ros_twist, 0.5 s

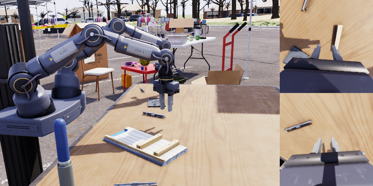R 631 -24 842, 0 0 -100, 85 -52 0, 32. L 552 497 840, 0 0 -100, 68 73 0, 38. Base. Camera 779 -1155 1231, -22 94 -27, 98 22 -4

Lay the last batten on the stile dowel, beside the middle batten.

right_twist: {linear: {x: 0.000, y: 0.000, z: 0.000}, angular: {x: 0.00, y: 0.00, z: 0.00}}
right_gripper: {position: 0.032}
left_twist: {linear: {x: 0.082, y: 0.036, z: -0.083}, angular: {x: 0.00, y: 0.00, z: 0.01}}
left_gripper: {position: 0.038}
cmd_vel: {linear: {x: 0.000, y: 0.000}, angular: {z: 0.000}}
